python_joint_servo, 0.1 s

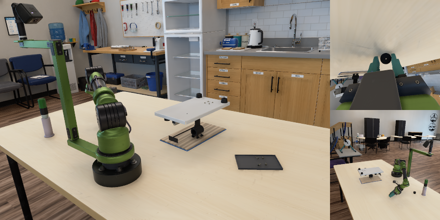R joints -63 68 -1 50 -68 95 -88, 375 415 783, 47 -47 -75, 71 70 0, 36. Camera -481 -666 1258, 71 63 -32, 65 -76 -6
arm.servo_j([-1.091, 1.188, -0.017, 0.866, -1.191, 1.661, -1.537])
arm.gripper.move(0.036)

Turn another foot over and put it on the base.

arm.servo_j([-1.077, 1.178, -0.002, 0.872, -1.177, 1.650, -1.544])
arm.gripper.move(0.044)
